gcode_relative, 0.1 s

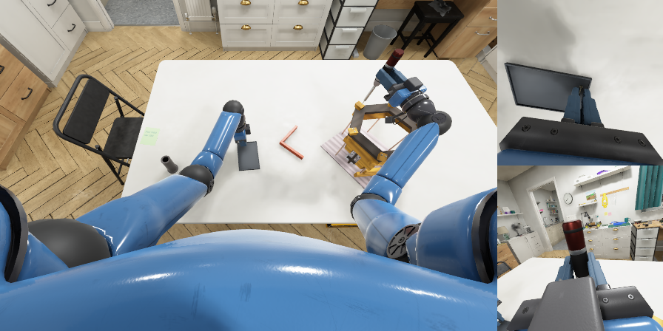R 665 -458 358, 94 35 2, 35 -94 0, 30. L 600 26 27, 0 -14 -99, 100 9 -1, 8. Base. Head 0 64. Camera 93 0 826, 44 0 -90, 0 -100 0

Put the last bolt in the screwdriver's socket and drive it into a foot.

T1 G91 G1 X-0.4 Y-0.3 Z-0.6 A0.0 B0.0 C0.0 S0.0
T2 G91 G1 X-0.1 Y0.4 Z-1.5 A0.0 B0.0 C0.0 S9.2
